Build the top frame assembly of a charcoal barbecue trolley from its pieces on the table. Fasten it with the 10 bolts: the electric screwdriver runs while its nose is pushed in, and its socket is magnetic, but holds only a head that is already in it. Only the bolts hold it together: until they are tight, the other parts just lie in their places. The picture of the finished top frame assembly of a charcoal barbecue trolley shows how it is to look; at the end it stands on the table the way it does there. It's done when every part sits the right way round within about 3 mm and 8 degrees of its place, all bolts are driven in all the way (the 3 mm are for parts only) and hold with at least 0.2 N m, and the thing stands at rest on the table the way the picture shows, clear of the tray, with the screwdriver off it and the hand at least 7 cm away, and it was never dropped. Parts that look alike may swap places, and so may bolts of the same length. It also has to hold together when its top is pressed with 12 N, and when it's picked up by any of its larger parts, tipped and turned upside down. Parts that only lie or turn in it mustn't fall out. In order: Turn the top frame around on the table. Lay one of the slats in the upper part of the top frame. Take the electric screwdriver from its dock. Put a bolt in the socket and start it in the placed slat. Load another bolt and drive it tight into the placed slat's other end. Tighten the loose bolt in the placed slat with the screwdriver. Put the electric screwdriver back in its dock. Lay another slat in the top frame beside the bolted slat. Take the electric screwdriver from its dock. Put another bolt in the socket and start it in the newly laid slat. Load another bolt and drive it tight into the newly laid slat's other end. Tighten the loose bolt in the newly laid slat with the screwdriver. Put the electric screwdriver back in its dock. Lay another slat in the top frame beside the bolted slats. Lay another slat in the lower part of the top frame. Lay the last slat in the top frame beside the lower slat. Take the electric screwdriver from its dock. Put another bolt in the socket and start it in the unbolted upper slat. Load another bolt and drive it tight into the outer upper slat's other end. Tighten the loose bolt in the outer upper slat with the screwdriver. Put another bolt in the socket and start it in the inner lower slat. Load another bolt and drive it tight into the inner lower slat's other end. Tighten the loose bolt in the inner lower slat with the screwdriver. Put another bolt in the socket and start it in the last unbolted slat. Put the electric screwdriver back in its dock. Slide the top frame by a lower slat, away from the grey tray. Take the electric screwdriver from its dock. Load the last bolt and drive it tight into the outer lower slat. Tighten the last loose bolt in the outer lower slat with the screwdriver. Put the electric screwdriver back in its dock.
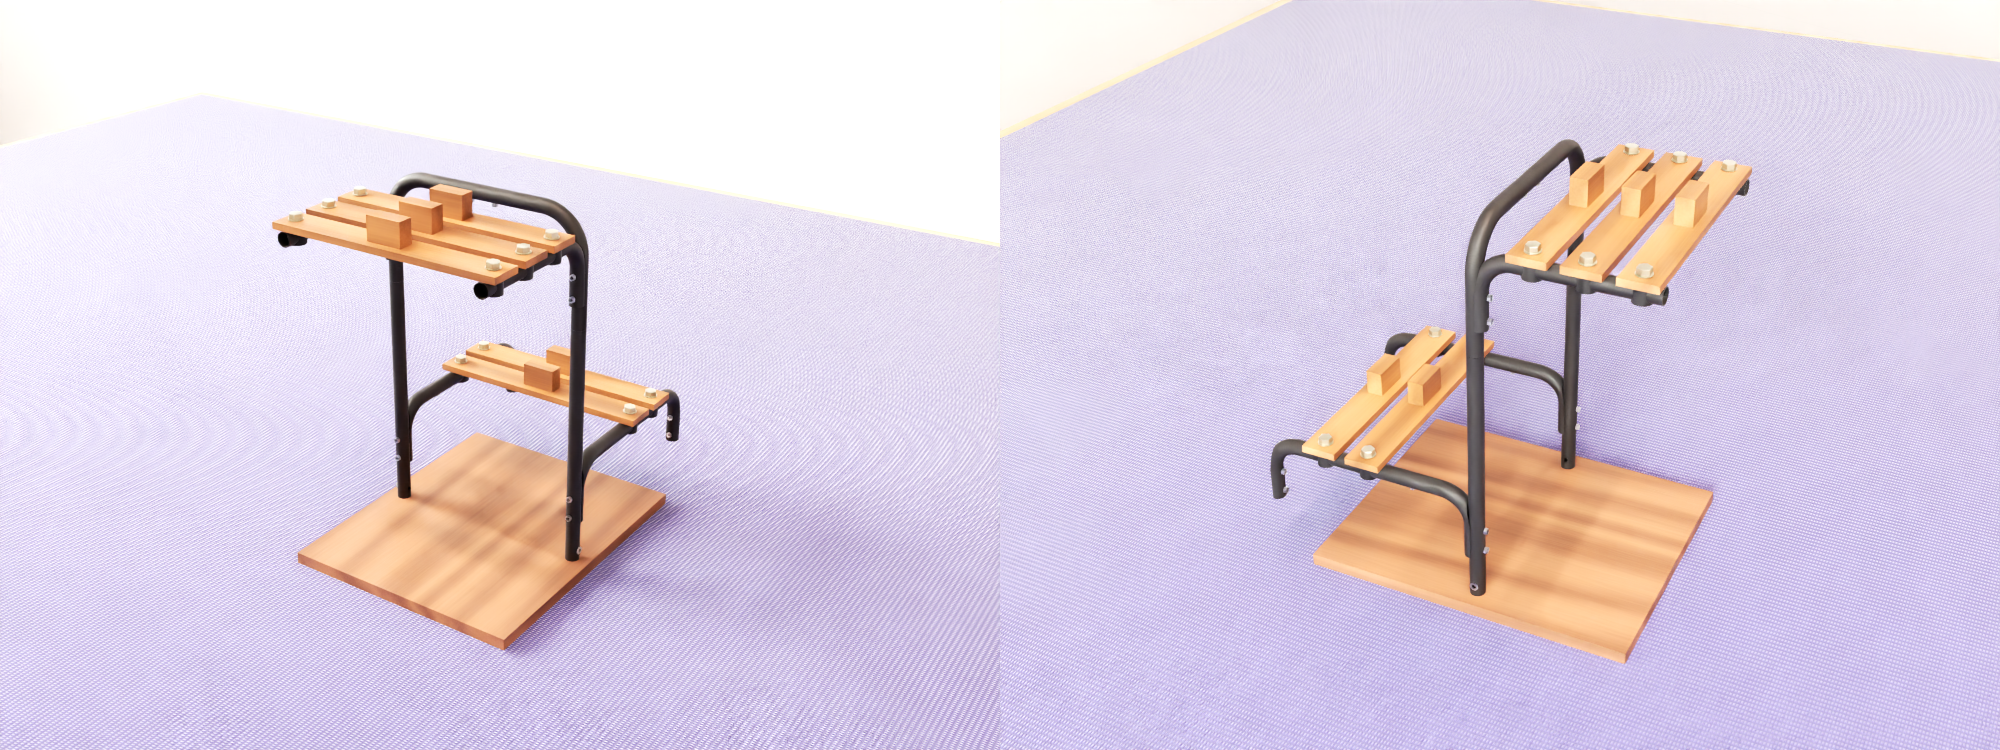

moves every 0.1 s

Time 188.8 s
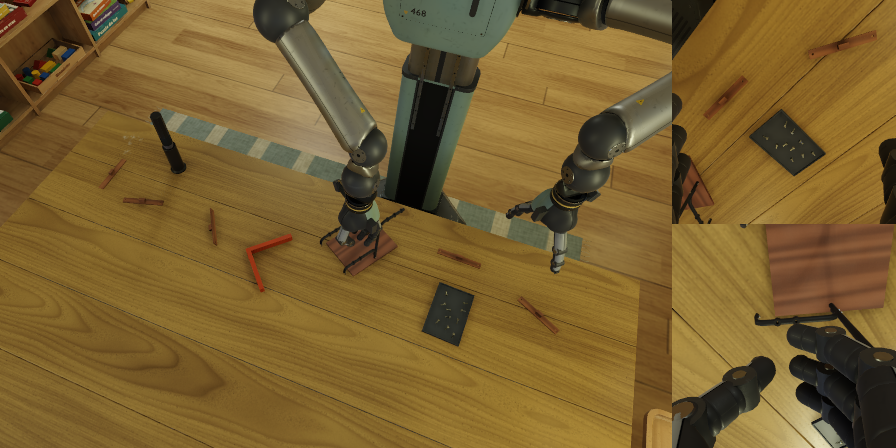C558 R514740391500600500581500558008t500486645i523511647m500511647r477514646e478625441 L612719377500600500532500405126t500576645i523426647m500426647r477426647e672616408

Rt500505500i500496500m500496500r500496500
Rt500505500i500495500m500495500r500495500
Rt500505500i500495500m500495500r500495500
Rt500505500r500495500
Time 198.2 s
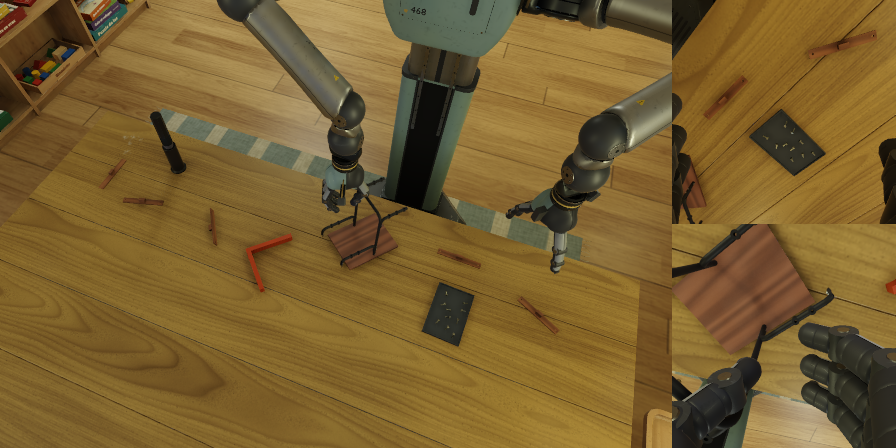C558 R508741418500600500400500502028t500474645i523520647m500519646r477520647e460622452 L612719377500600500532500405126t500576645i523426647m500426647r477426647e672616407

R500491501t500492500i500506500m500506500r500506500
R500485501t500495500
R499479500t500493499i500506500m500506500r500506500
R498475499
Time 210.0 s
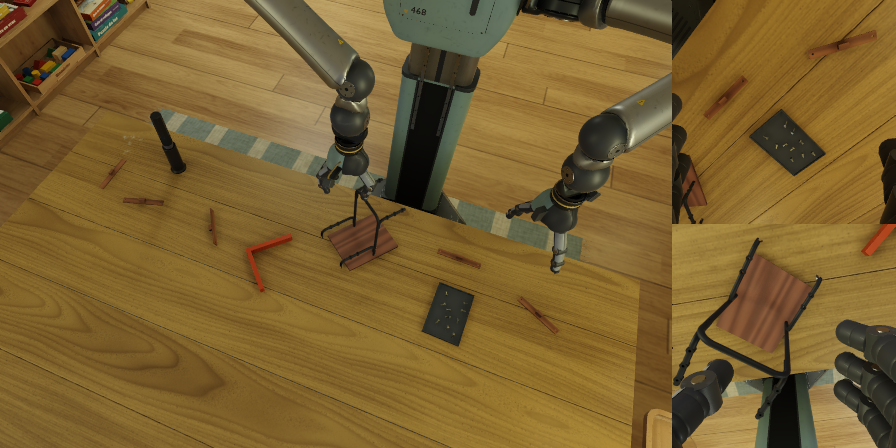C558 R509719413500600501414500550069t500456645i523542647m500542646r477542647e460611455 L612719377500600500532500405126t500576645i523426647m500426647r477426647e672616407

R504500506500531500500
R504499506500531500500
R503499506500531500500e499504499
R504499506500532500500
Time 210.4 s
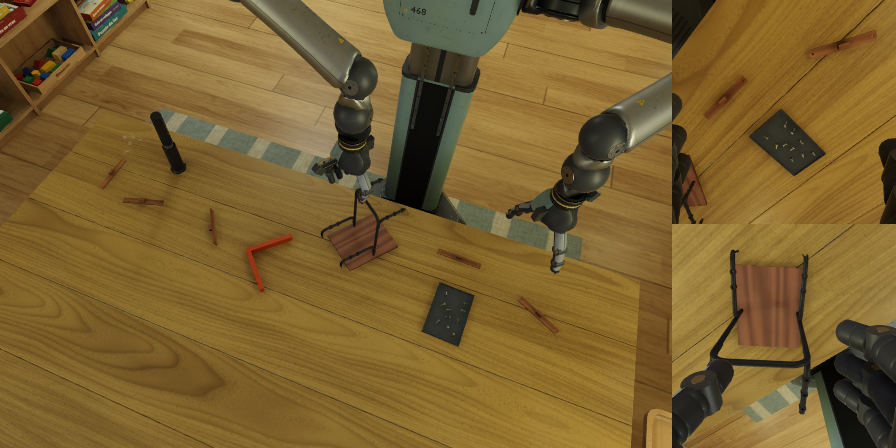C558 R511719415500600501446500584069t500456645i523542647m500542646r477542647e459614455 L612719377500600500532500405126t500576645i523426647m500426647r477426647e672616407

R504500506500532500500
R504500506500532500500
R504499506500531500500
R504499506500531500500
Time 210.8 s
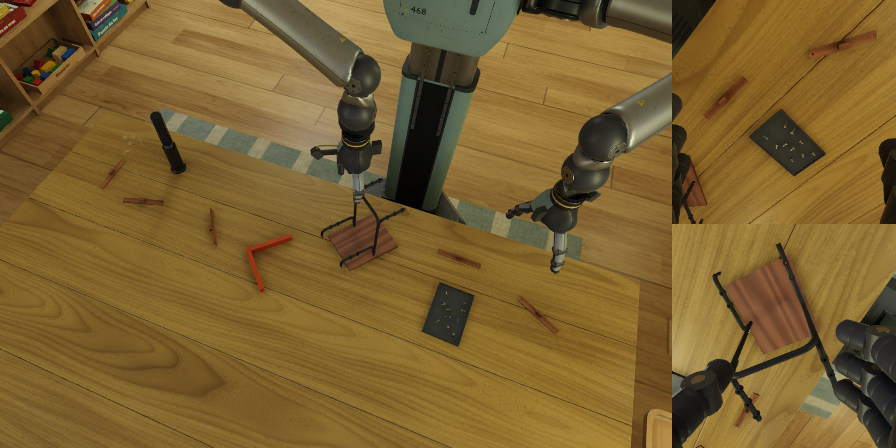C558 R513719417500600501490499600069t500456645i523542647m500542646r477542647e458617455 L612719377500600500532500405126t500576645i523426647m500426647r477426647e672616407

R504500505500532500500
R504500505500532500500e501504498
R504500506500531500500
R504499506500531500500
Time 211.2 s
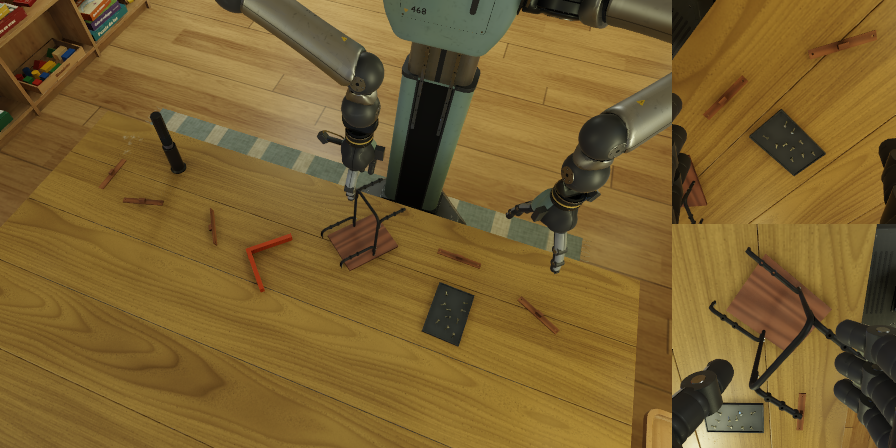C558 R515720419500600501537499593069t500456645i523542647m500542646r477542647e458619455 L613719377500600500532500405126t500576645i523426647m500426647r477426647e672616407

R503499505500531500500e504494499
R504499505500532500500
R504498505500531500500
R503499506500528500500
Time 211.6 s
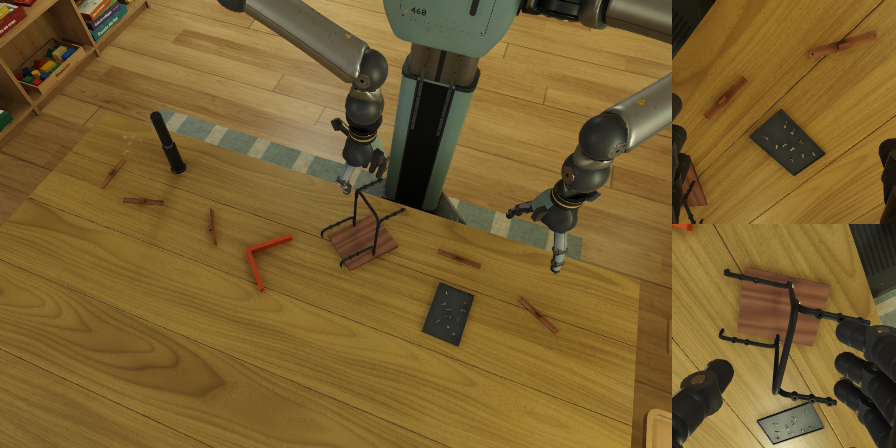C558 R517719420500600500574499567069t500456645i523542647m500542646r477542647e458618454 L613719377500600500532500405126t500576645i523426647m500426647r477426647e672617407

R502499505500524500500e501502499
R502499504500517500500
R501499503500510500500
R501500502500505500500
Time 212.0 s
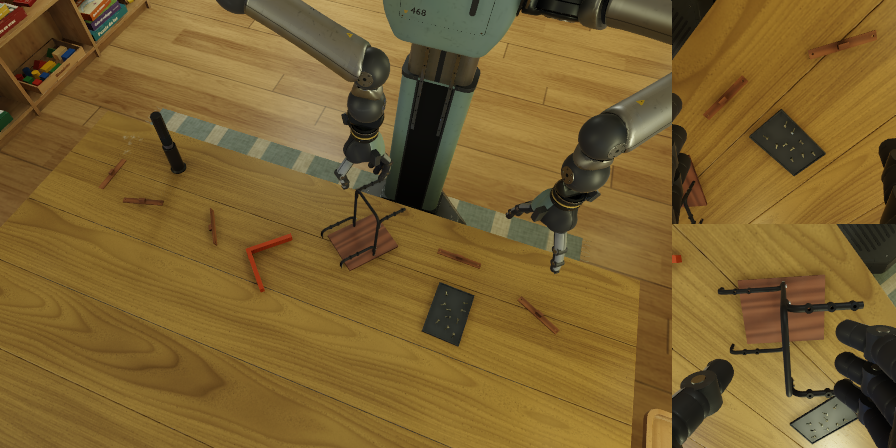C558 R518719421500600501587499548069t500456645i523542647m500542646r477542647e459619454 L612719377500600500532500405126t500576645i523426647m500426647r477426647e672617407

hold
hold
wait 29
R500501501t500501500i500499500m500499500r500499500
R501503499
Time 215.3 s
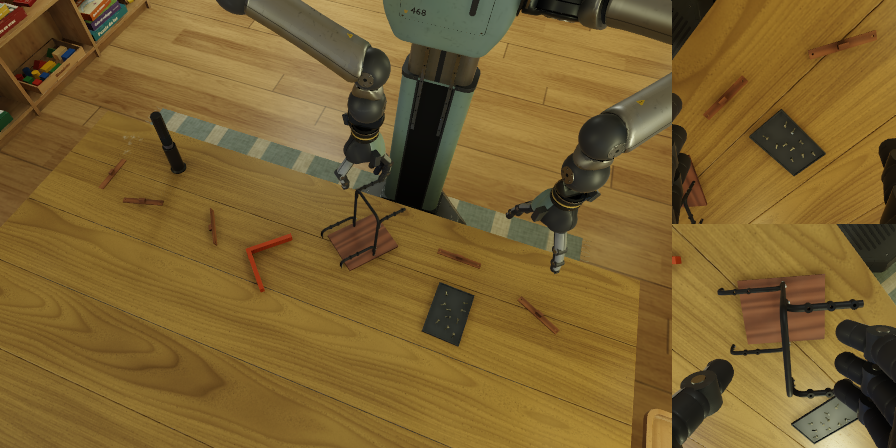C558 R518719421500600501588500548069t500456645i523542647m500542646r477542647e459619454 L612719377500600500532500405126t500576645i523426647m500426647r477426647e672617407

R502506496t500503500i500497500m500496500r500497500
R504510493i500499500m500498500r500499500
R505514491t500509499i500495500m500496500r500496500
R505517489t500517497i500491499m500492499r500491499
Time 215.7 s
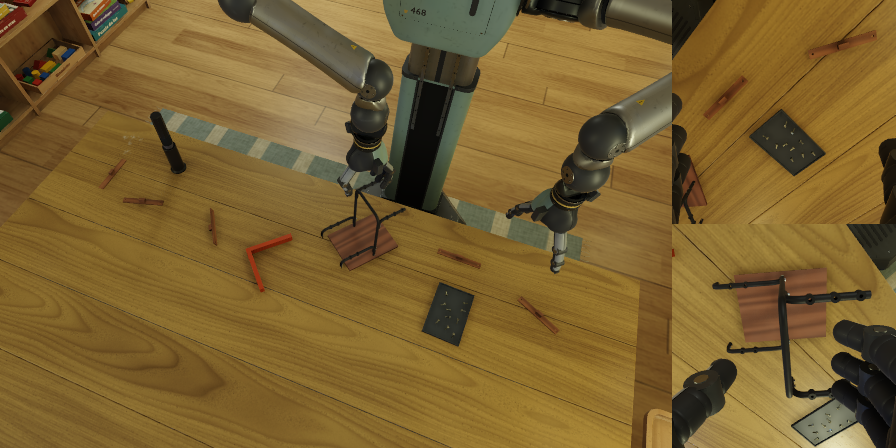C558 R520724418500600501588499548063t500459645i523540647m500540646r477540647e461622451 L612719377500600500532500405126t500576645i523426647m500426647r477426647e672617407

R504518491t500517497i500490499m500491499r500490499
R503519494t500521495i500487498m500487498r500486498
R502519497t500514497i500489499m500489499r500489499
R501519500t500515496i500488498m500488498r500488498
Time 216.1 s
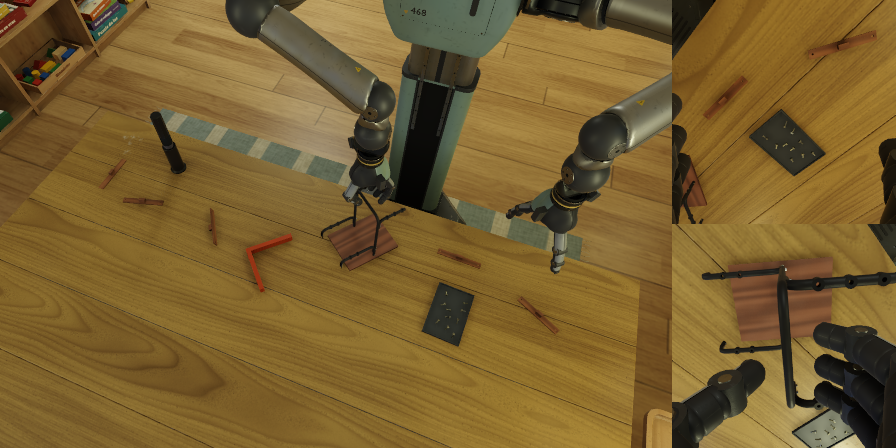C558 R521732414500600501588499548028t500480641i523526645m500526645r477526645e465628448 L613719377500600500532500405126t500576645i523426647m500426647r477426647e672617407

R500517501t500508499i500492499m500491499r500492499
R500516501t500507499i500493499m500492499r500493499
R501512501t500500502i500497501m500497501r500497501
R500508502t500488506i500503503m500504503r500504503
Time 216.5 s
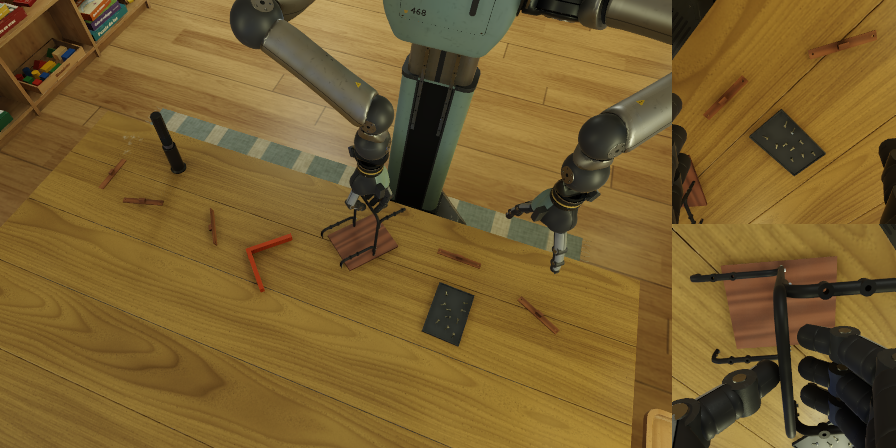C558 R522739414500600501588499548011t500489640i523517644m500517644r477517644e466633447 L612719377500600500531500405126t500576645i523426647m500426647r477426647e672617407

R500504502t500488505
hold
Ri500502500r500501500
hold
hold
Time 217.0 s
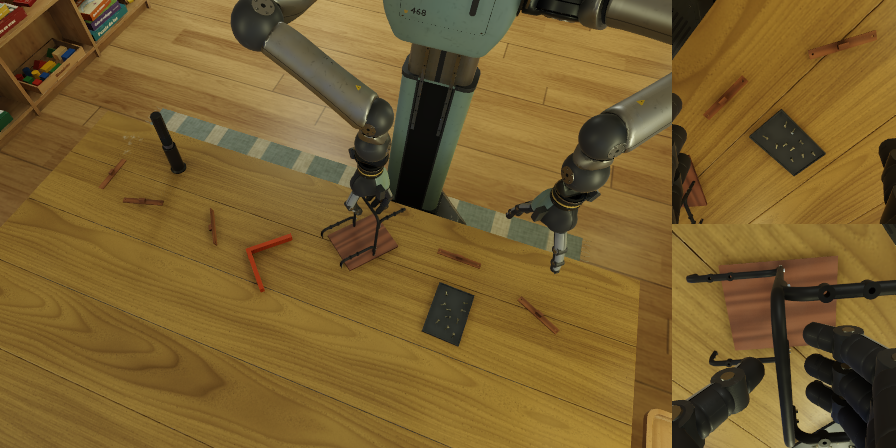C558 R522741414500600501588500548027t500477645i523522646m500522647r477522647e466634447 L612719377500600500532500405126t500576645i523426647m500426647r477426647e672617407

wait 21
Rt500502500i500498500m500497500r500498500
Rt500504500i500495500m500495500r500495500
Rt500504500m500495500
Rt500504500i500495500m500495500r500495500
Rt500504500i500495500m500495500r500495500
